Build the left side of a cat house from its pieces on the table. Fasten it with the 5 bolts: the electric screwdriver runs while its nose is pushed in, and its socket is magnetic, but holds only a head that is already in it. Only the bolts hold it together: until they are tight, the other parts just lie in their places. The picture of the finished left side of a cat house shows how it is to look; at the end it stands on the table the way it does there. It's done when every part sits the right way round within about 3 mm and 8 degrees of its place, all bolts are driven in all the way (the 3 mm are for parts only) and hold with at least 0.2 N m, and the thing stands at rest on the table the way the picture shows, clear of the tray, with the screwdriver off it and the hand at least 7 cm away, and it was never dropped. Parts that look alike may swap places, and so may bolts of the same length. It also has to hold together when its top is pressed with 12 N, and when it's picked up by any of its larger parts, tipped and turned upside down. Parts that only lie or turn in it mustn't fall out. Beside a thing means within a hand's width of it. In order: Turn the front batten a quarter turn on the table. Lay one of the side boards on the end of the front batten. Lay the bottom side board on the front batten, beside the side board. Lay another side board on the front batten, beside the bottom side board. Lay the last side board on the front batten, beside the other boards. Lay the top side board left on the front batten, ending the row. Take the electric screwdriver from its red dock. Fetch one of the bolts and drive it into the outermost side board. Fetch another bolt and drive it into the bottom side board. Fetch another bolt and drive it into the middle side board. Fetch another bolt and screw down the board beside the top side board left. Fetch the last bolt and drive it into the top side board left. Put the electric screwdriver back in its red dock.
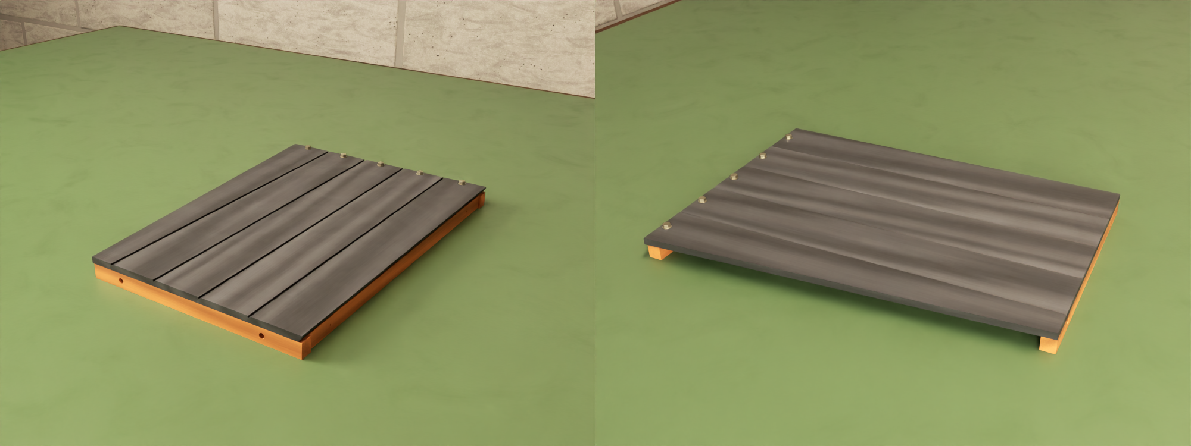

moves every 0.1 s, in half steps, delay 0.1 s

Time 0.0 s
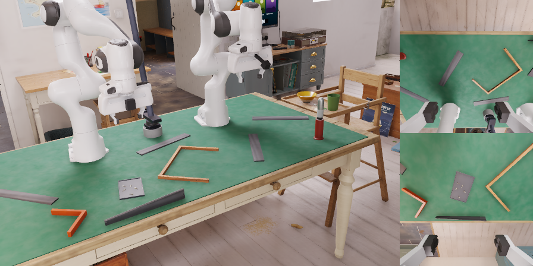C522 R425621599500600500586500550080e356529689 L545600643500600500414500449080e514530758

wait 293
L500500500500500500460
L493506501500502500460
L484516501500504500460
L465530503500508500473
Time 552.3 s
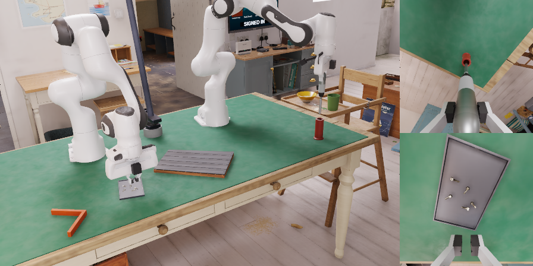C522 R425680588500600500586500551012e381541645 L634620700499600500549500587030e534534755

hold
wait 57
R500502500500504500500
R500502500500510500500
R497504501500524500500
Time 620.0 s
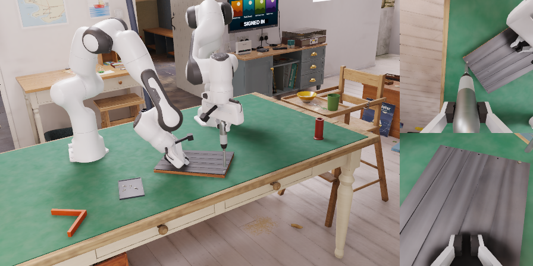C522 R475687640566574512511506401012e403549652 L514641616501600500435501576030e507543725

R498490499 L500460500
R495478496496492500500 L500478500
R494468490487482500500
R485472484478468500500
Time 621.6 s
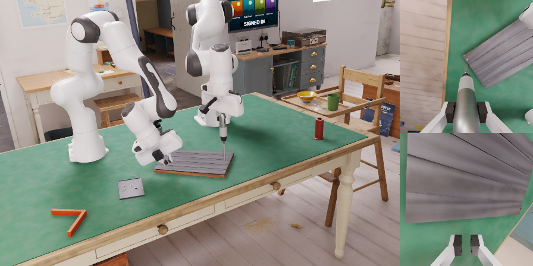C522 R455679623545589511589455498012e393541657 L514634616501600500435501576030e508542728

R442500468470440512500
R438502463472440513500
R434502462473440514500
R434500462477440516500
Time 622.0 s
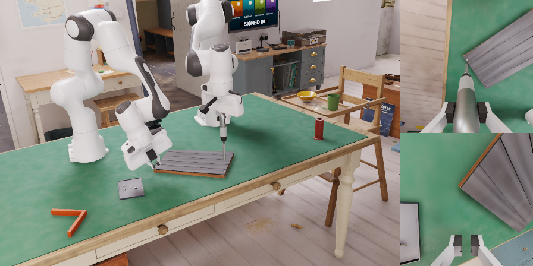C522 R442679616532594508582468547012e389539658 L514634616501600500435501576030e508542728

R432498461479438516500
R431498460481438517500
R434500457482440518500
R453508455484440519500
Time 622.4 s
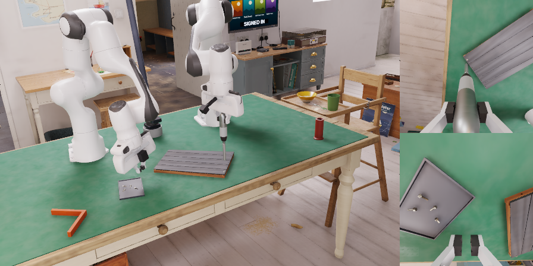C522 R428679607517598505553486583012e384537657 L514634616501600500435501576030e508542728

R481520453488442521500
R506532456491448518500e547528476
R516542463493460514500
R513542477496476509500
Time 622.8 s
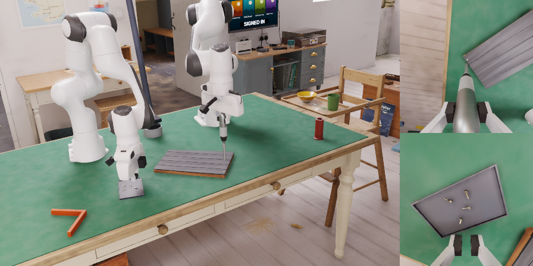C522 R425684597503600501516498599012e388540653 L514634616501600500435501576030e508542728

R507536490498490504500
R505522498 L500498500
R502510501
hold
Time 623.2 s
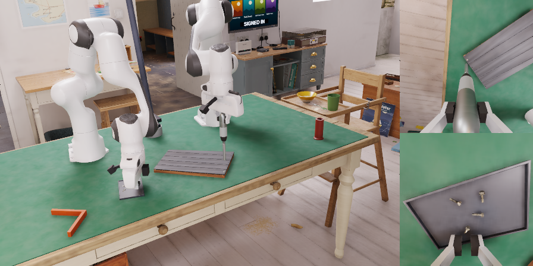C522 R426690595500600501508500600012e395546649 L514634616501600500435501576030e508542728

hold
hold
hold
R500500500
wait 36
R502504501
R503510499
R502512501
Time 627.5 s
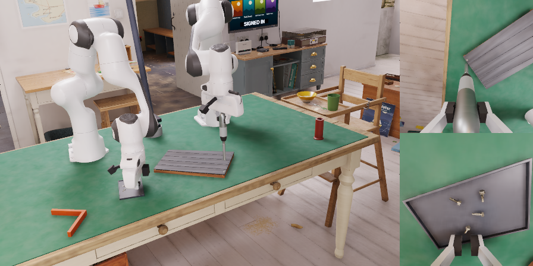C522 R426690595500600500509500600012e395546649 L514634616501600500435501576030e508542728

R500508500
R500506500
hold
R500502500
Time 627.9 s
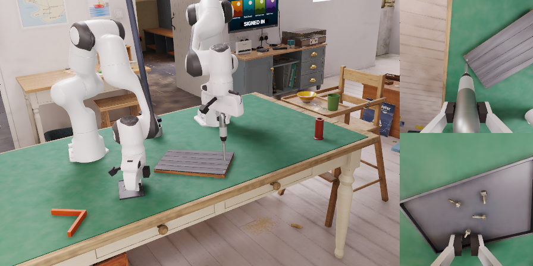C522 R426692595500600500509500600012e396547647 L514634616501600500435501576030e508542728

hold
R500502500
hold
hold
hold
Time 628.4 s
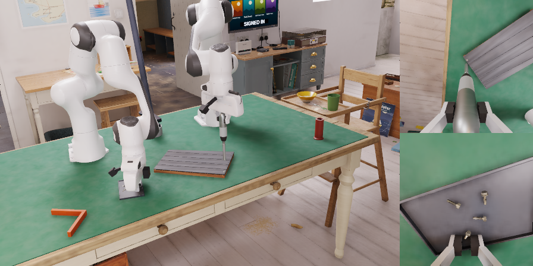C522 R426693595500600500509500600012e397548647 L514634616501600500435501576030e508542728

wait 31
R503498499
hold
hold
hold
R502500501500500500488
hold
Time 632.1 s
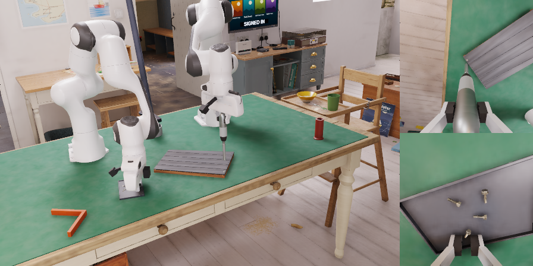C522 R427692595500600500509500600012e397548647 L514634616501600500435501576030e508542728

hold
hold
hold
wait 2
R498496499
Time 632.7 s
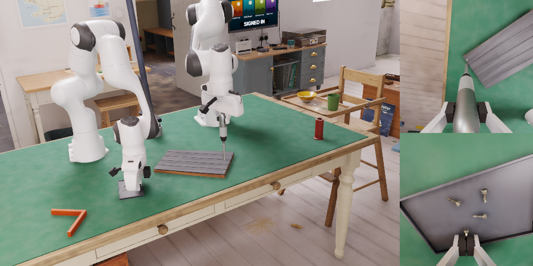C522 R427692595500600500509500600002e397548647 L514634616501600500435501576030e508542728

R498488499
R500478500
R501472503
R499474502
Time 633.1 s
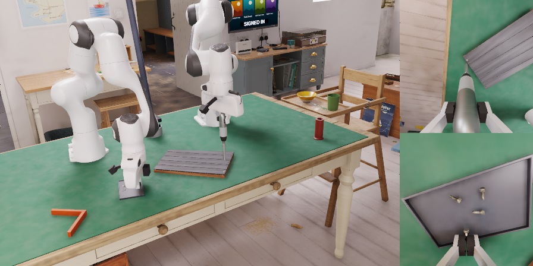C522 R427689595500600500509500600002e395546649 L514634616501600500435501576030e508542728

R500480500
hold
hold
hold
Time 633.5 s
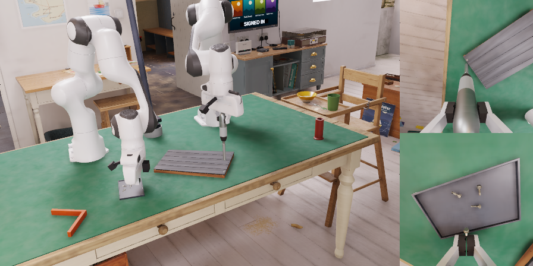C522 R427686595500600500509500600002e393543651 L514634616501600500435501576030e508542728

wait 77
R501498498 L502498501
R501490498 L505496507499498502500
R504480502500502500500 L514494518500498504500
R516474508504512500500 L526488535499496506500
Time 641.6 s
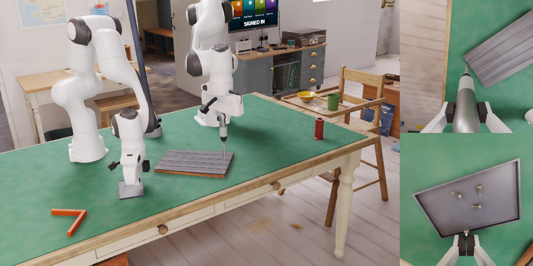C522 R427685595500600500509500600002e393543652 L514634616501600500435500576030e508541729

R532474516509524500500 L537486551500494509500
R556482527513540500500 L547480567499492511500
R574490536519554498500 L553478579501492512500
R586498544523560498500 L556476582500492513500
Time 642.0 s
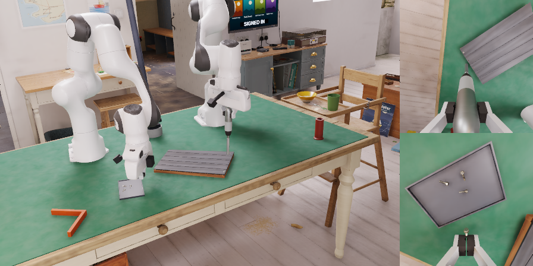C522 R434681598501600506527494596002e392541655 L521631627495600499432497573030e511536738

R589500545525560499500 L555478580500492513500
R591500551527558500500 L557476581500490513500
R592498553530558499500 L554476582501490512500
R593496556532558498500e530518503 L553480579501492512500
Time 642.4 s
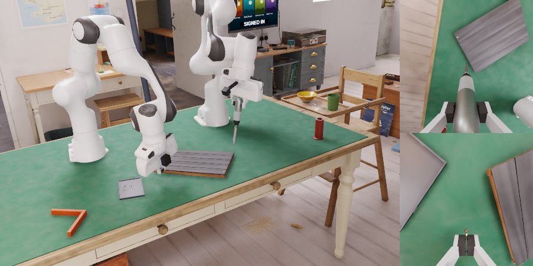C522 R452680608507597522566479573002e397544656 L533627644485599498428491569030e516531753

R593494556536556500500 L548486572501494512500
R592494558537552502500 L534496554500494509500
R589496559539550503500 L518504536500496504500
R589496559539548501500 L507514517
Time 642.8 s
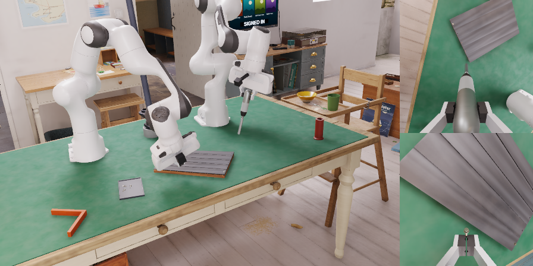C522 R471680620519590540589467533002e403548656 L542624659478597496425485565030e518529766

R590498557541546502500 L502516505
R592500558545544504500 L497512501502500501500
R592500558547542505500
R592498558548538506500 L500500500
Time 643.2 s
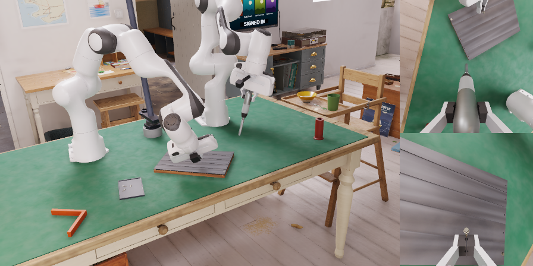C522 R490679633532576556594467491002e409554654 L543627661477597497425485564030e518529766

R592496558550536506500
R592496558553536506500e533548487
R592494558555534506500
R590494557556530507500
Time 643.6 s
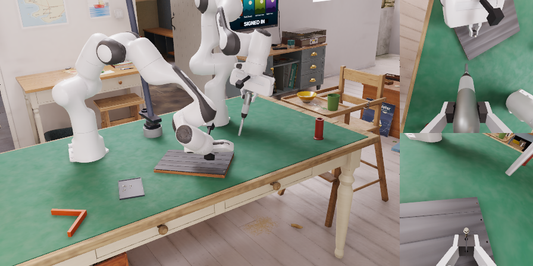C522 R510678646545556570588483456002e416564651 L543627661477597497425484564030e518529766

R587494551556528507500
R570492543548522506500
R553488532537518502500
R531484515520512501500
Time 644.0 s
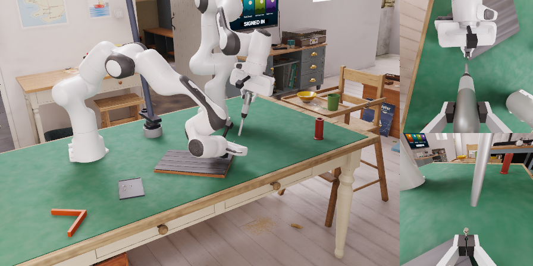C522 R528677657556530577578510439002e422575648 L543627661477597497425484564030e518529766

R514484507509504500500
hold
R501496498
hold
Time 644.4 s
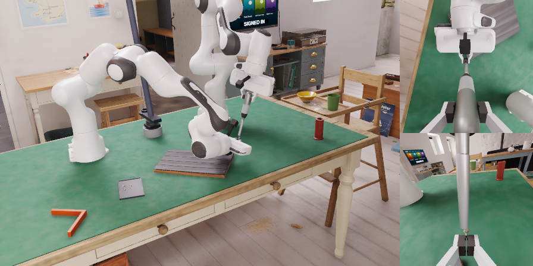C522 R532673660560523577575517436002e423577647 L543627661477597497425484564030e518529766

hold
hold
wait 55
R499496502
R500492504
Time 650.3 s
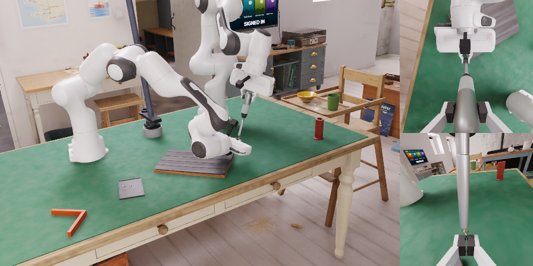C522 R532673660560523577575517436002e423577647 L543627661477597497425484564030e518529766

R500492504
R501494503
R502494501
R502494501
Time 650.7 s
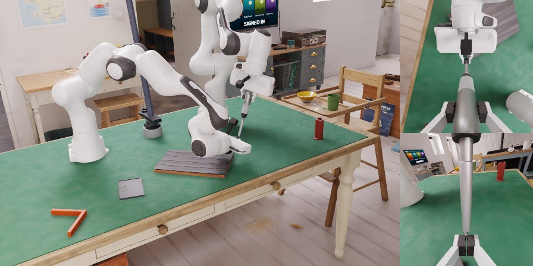C522 R532672660560523577575517436002e422576647 L543627661477597497425484564030e518529766

R502494501
R504492502
R504490502
R504490502 L498500499
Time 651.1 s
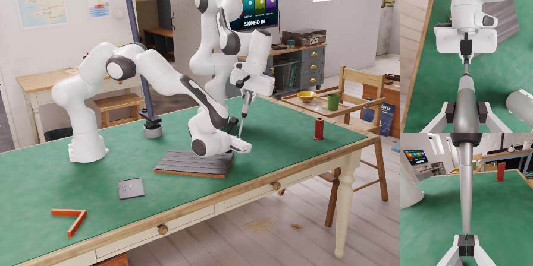C522 R533671660560523577575517436001e422575648 L543627661477597497425484564030e518529766

R504488502
R505488503
R505488503
R507486503
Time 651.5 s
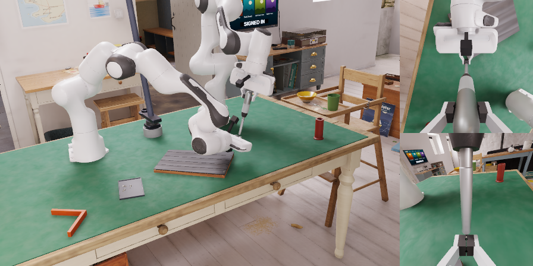C522 R533670660560524577575517436001e422575648 L543626661477597497425484564030e518529766

hold
hold
R501496503
R500498500
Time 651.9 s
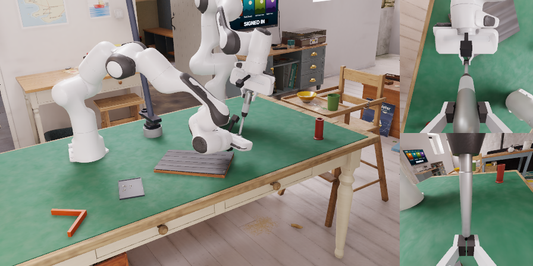C522 R533669661560524577575517436002e422574648 L543626661477597497425484564030e518529766

R498502499
R496504498
R496506498
R496508498
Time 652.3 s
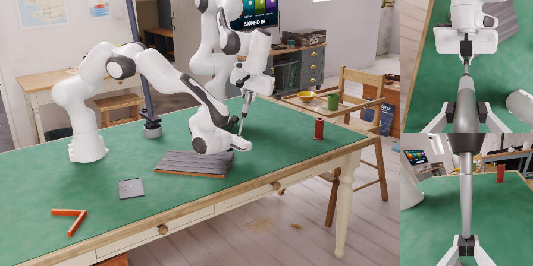C522 R533670660560523577575517436002e422575648 L543627661477597497425484564030e518529766

hold
hold
hold
hold
hold
